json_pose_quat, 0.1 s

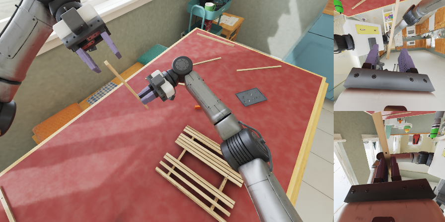R 530 141 247, -64 71 -29, -71 -69 -14, 11. L 486 195 438, -53 -67 -51, 64 -72 28, 50. Base. Head 9 57. Camera 229 11 651, 54 8 -84, 15 -99 0
{"right": {"position": [0.530, 0.141, 0.247], "rotation": [0.284, -0.754, 0.272, 0.526], "gripper": 0.011}, "left": {"position": [0.486, 0.195, 0.438], "rotation": [0.286, 0.835, 0.245, -0.402], "gripper": 0.050}, "base": [0.000, 0.000, 0.000], "head": [0.152, 0.995]}

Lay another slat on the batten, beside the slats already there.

{"right": {"position": [0.529, 0.140, 0.246], "rotation": [0.281, -0.756, 0.274, 0.524], "gripper": 0.000}}
